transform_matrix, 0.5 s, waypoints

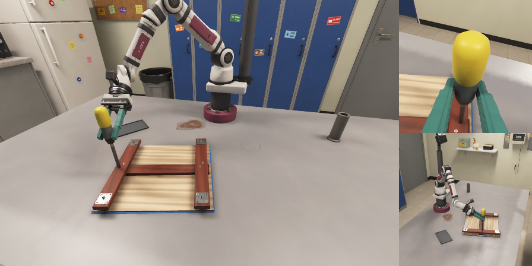R 516 -226 158, 84 22 -49, 25 -97 0, 29. Camera 867 158 434, -81 -26 -52, -29 96 -2
matrix: 0.476 0.253 0.842 0.516 0.123 -0.967 0.221 -0.226 0.871 -0.002 -0.491 0.158; gripper: 0.029

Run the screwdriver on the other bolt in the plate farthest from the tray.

matrix: 0.476 0.240 0.846 0.506 0.116 -0.971 0.210 -0.225 0.872 -0.002 -0.490 0.166; gripper: 0.000
